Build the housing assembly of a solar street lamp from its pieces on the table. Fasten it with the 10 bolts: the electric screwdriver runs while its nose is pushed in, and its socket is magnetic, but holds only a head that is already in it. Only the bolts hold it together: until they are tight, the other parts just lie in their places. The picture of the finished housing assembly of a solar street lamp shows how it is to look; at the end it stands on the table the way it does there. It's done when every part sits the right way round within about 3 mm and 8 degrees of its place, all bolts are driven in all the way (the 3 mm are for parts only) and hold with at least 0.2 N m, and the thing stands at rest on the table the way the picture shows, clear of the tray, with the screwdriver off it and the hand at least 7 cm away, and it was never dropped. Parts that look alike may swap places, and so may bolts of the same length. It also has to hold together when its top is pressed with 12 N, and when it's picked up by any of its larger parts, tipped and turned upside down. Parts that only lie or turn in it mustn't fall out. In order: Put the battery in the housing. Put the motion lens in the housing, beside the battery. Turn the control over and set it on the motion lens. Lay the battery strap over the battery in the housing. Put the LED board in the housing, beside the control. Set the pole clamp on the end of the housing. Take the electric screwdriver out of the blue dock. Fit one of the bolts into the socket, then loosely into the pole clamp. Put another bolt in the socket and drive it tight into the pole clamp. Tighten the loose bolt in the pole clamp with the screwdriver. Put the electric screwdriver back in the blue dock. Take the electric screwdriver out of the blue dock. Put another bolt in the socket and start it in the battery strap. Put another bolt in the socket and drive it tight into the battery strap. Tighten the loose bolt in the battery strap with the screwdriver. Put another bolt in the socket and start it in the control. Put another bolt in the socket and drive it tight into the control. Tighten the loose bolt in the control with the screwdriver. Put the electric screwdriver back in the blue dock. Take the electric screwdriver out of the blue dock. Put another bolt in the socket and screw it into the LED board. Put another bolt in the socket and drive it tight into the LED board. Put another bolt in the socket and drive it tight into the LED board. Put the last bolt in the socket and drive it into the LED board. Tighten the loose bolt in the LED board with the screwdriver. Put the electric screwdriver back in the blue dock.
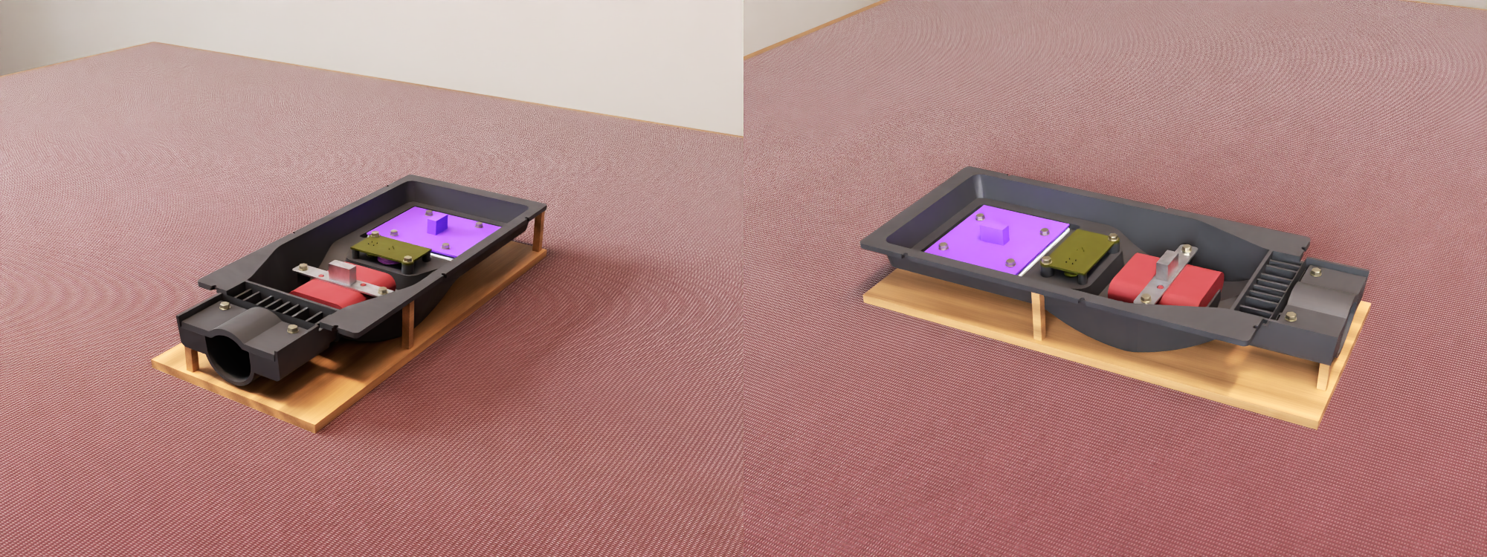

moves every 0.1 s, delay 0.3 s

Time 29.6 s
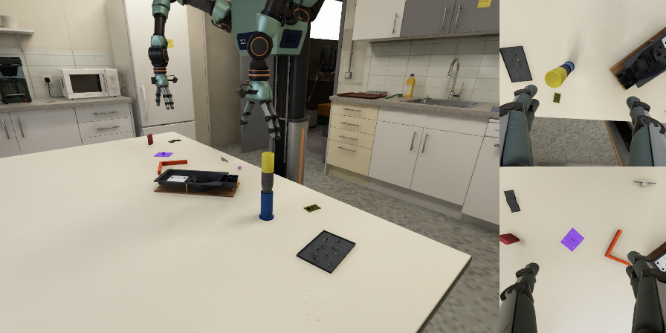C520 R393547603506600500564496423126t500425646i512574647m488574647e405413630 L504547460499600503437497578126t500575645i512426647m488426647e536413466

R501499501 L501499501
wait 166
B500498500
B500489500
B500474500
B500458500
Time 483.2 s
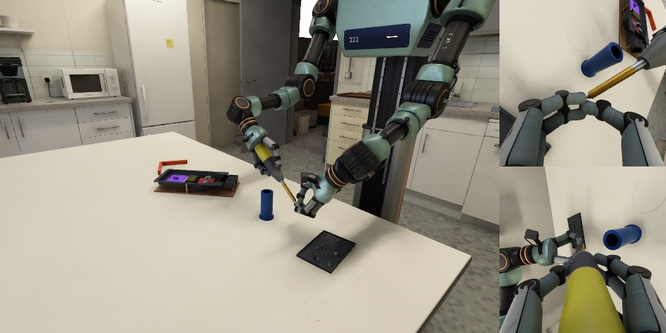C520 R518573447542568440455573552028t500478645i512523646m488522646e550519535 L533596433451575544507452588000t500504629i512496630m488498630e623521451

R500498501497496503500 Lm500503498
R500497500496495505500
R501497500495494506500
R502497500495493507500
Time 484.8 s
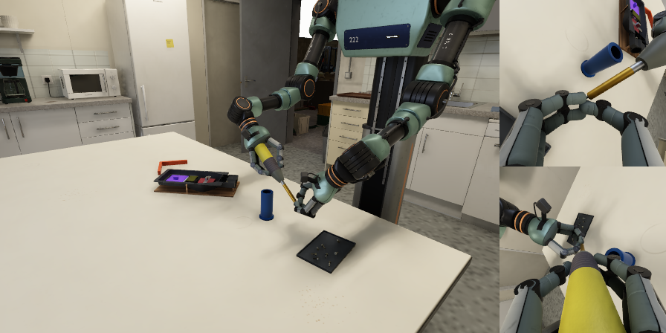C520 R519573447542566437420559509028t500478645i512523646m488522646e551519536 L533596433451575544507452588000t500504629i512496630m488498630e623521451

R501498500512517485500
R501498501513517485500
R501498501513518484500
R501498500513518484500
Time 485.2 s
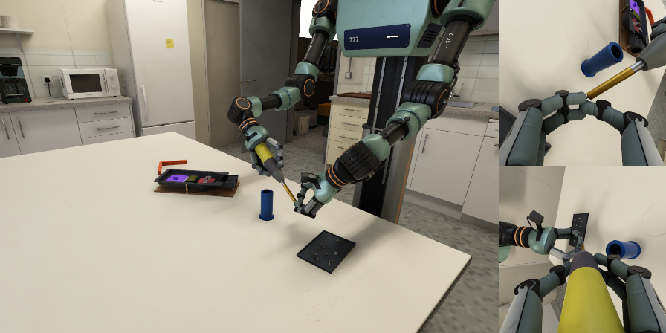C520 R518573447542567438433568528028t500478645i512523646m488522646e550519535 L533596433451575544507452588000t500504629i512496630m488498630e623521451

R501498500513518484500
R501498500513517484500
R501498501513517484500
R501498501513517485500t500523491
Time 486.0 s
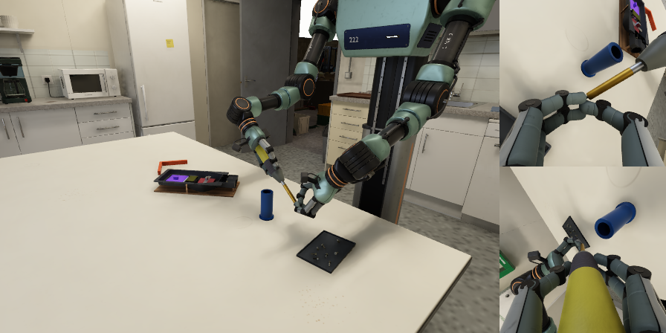C520 R518574447543569443491567574028t500478645i512523646m488522646e550519535 L533596433451575544507452588000t500504629i512496630m488498630e623521451

R501498501491488511500
R501498501487483516500
R501498501486482517500
R502498501486481517500
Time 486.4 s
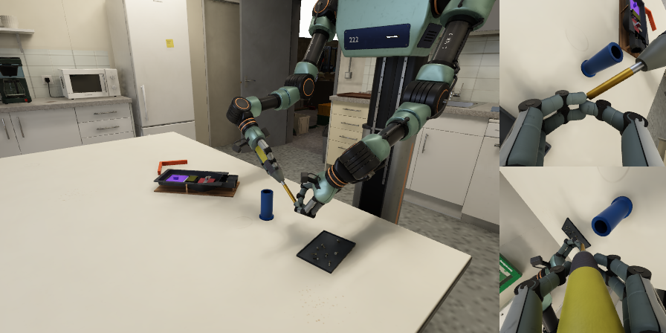C520 R517574447544570443499564577028t500478645i512523646m488522646e550519535 L533596433451575544507452588000t500504629i512496630m488498630e623521451

R502498501487482516500
R501499501491488511500
hold
hold
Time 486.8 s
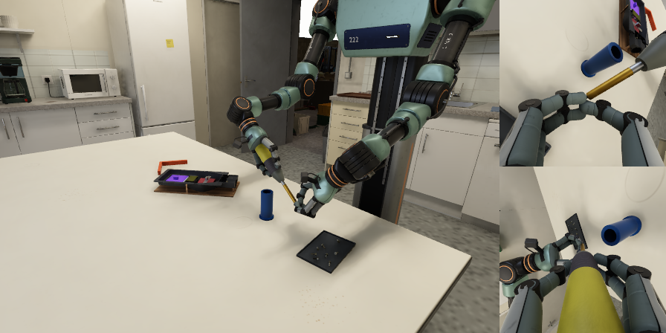C520 R518574447542569441464573559028t500478645i512523646m488522646e550519535 L533596433451575544507452588000t500504629i512496630m488498630e623521451

R501498501
hold
hold
hold
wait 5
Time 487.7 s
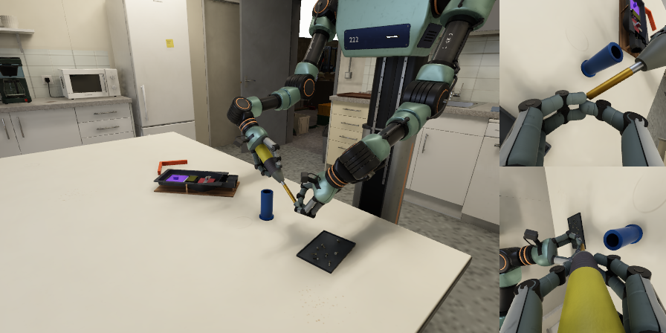C520 R518574447542568440456573552028t500478645i512523646m488522646e550519535 L533596433451575544507452588000t500504629i512496630m488498630e623521451

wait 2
L501500501t500496497
Lt500499498i500501498m500500499
L501499501t500504500i500496500m500495500
Lt500507501i500493500m500493501
Lt500507502i500493501m500493501
Rm500480492 Lt500506502i500495501m500496501
Lt500503500i500498500
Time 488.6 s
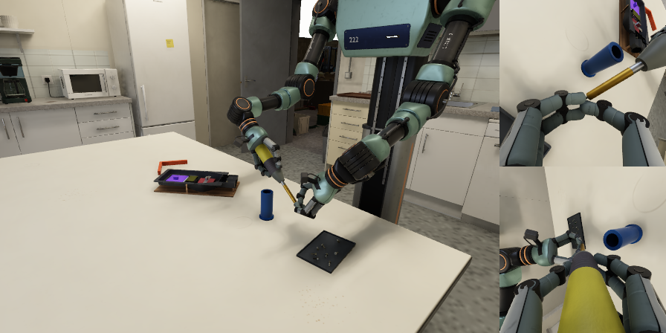C520 R518574447542568440456573552028t500478645i512523646m488522646e550519535 L533596433451575544507452588000t500505628i512496630m488496629e623521451

Lt500501500
Lt500499500
L501499500t500499500
L502500499
L503501498
L504502498
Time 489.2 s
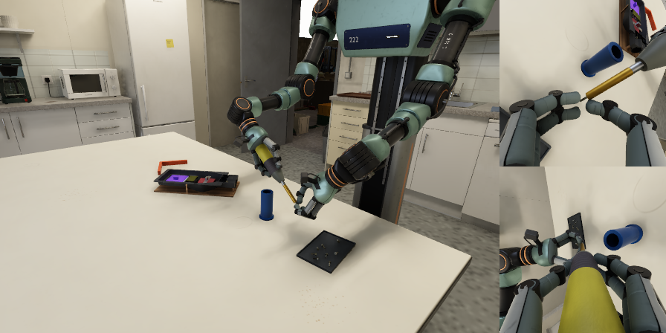C520 R518574447542568440456573552028t500478645i512523646m488522646e550519535 L533596433451575544507452588006t500512630i512489630m488490631e623521451

L504502498
L504502498
L504502497
L504502498
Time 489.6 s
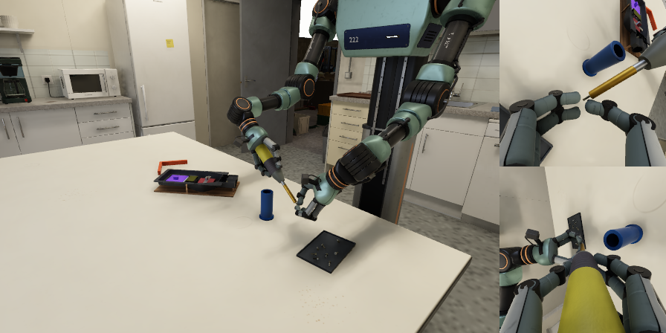C520 R518574447542568440456573552028t500478645i512523646m488522646e550519535 L534597432451575544507452588005t500512630i512489630m488490631e623521450

L503501499
hold
hold
hold
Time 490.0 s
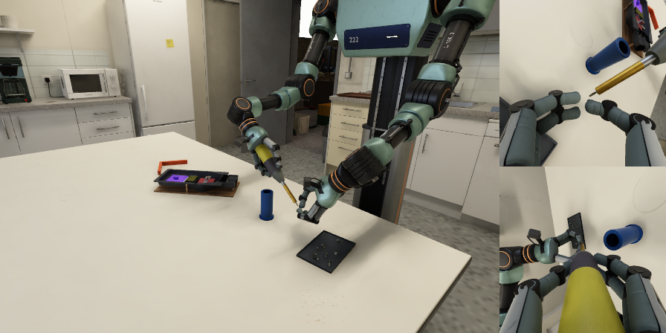C520 R518574447542568440456573552028t500478645i512523646m488522646e550519535 L535598430451575544507452588005t500512630i512489630m488490631e623520449

hold
hold
hold
hold
hold
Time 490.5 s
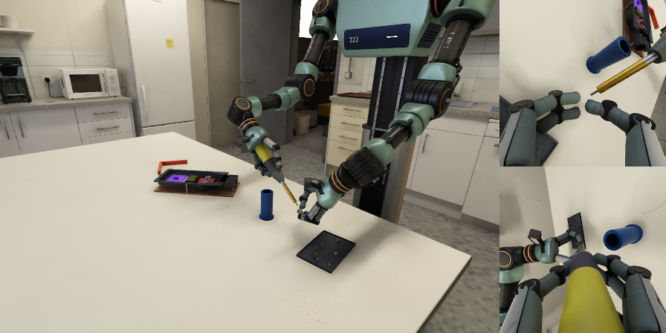C520 R518574447542568440456573552028t500478645i512523646m488522646e550519535 L535599430451575544507452588005t500512630i512489630m488490631e623520448

hold
hold
hold
hold
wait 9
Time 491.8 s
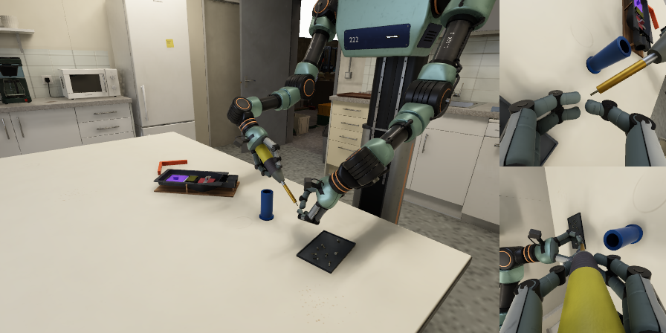C520 R518574447542568440456573552028t500478645i512523646m488522646e550519535 L535599430451575544507452588005t500512630i512489630m488490631e623520448

hold
hold
hold
hold
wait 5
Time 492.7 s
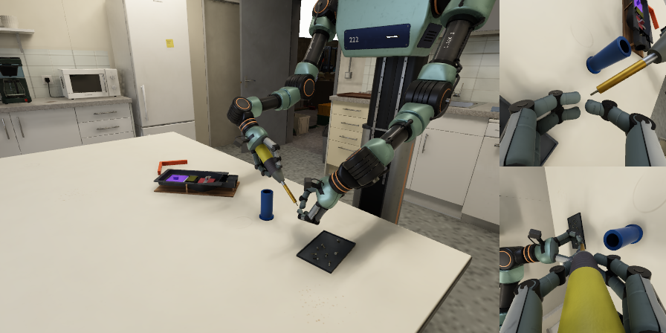C520 R518574447542568440456573552028t500478645i512523646m488522646e550519535 L535599430451575544507452588005t500512630i512489630m488490631e623520448

hold
hold
hold
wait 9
R500497503500499501500 L503496499
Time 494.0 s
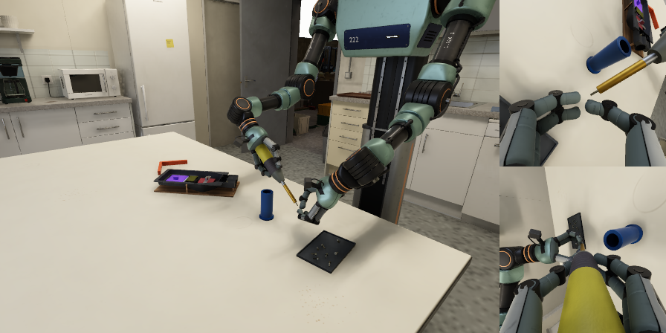C520 R518574447542568440456573552028t500478645i512523646m488522646e550519535 L535599430451575544507452588005t500512630i512489630m488490631e623520448

R498495509500496504500 L508487495
R496492517501493508500 L517481489498501498500
R495490524502490512500 L530486484494502493500
R495488529503487514500 L541494480490503489500
R493486532503486514500 L545498478488503486500
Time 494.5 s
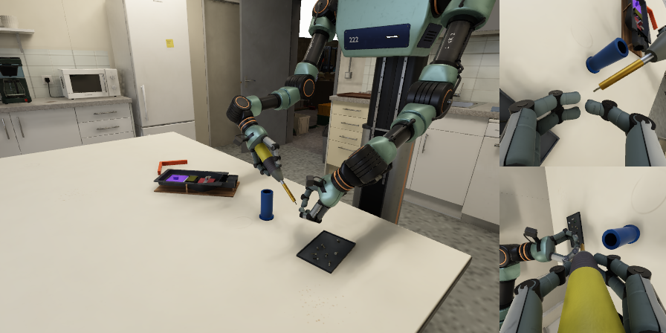C520 R517573449542570442451571551028t500478645i512523646m488522646e550519536 L537596429451575544507452588005t500512630i512489630m488490631e625521449

R492484534504487514500 L546496476488503485500
R490484536506488514500 L546494476488502484500
R487486537508488515500 L547492476487500484500
R482489538509490515500 L546490476487499484500
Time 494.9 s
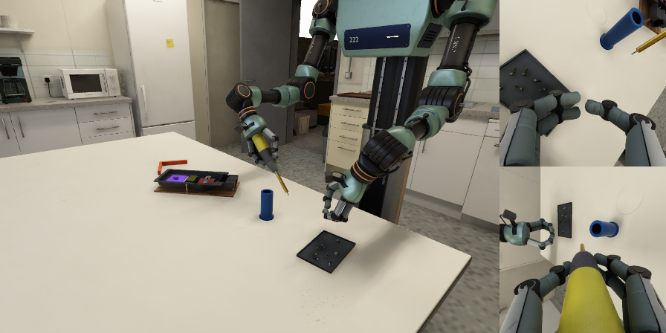C520 R515569461537579452431558543028t500478645i512523646m488522646e552521540 L553594420465587534504465593005t500512630i512489630m488490631e634524450

R476492540511492515500 L545488477487498485500
R471496539511494515500m500481493 L539487481488497487500
R465498539512495516500 L533486484490497489500
R461500537513497516500 L522488489493498492500
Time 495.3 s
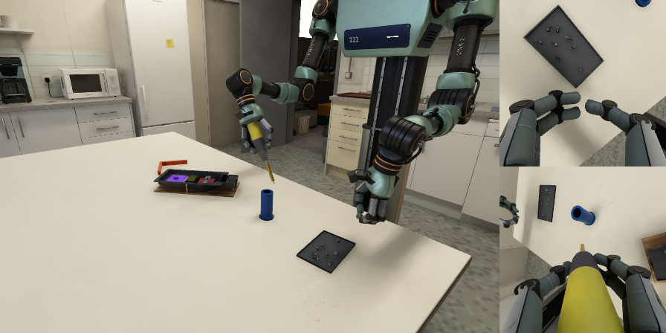C520 R510565475527589464416540537028t500478646i512523646m488522646e552523546 L571592410483597520499480598005t500512630i512489630m488490631e642526450

R458500535513498515500 L515492493495499494500
R461498532512499514500 L507496497
R469498528511499511500 L502498500
R481501520507499508500
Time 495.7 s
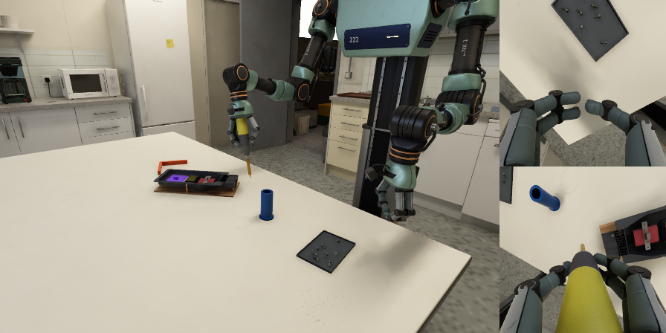C520 R493566493506599484407511536028t500478646i512523646m488522646e549523551 L585588402498600505493495600005t500512630i512489630m488490631e648527451

R491504511504499504500
R498503505502500502500
hold
hold
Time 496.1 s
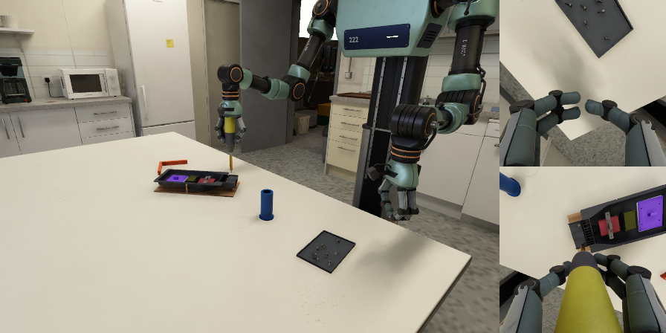C520 R481567504493600496406495534028t500477646i512523646m488522646e545521553 L586587401500600503493497600005t500512630i512489630m488490631e648527451

hold
hold
hold
hold
